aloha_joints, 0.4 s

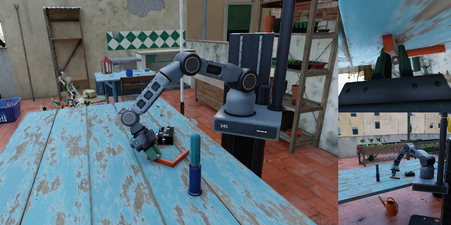R joints 42 65 69 34 74 -142, 496 -255 787, 8 64 -76, -99 13 1, 16. Torso joints 472. Base. Camera 1260 194 1277, -85 -42 -32, -44 90 -3
[0.729, 1.127, 1.211, 0.586, 1.295, -2.473, 0.17, 0.472, 0.000, 0.000, 0.000]

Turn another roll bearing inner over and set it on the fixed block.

[0.730, 1.081, 1.243, 0.577, 1.300, -2.458, 0.09, 0.472, 0.000, 0.000, -0.001]
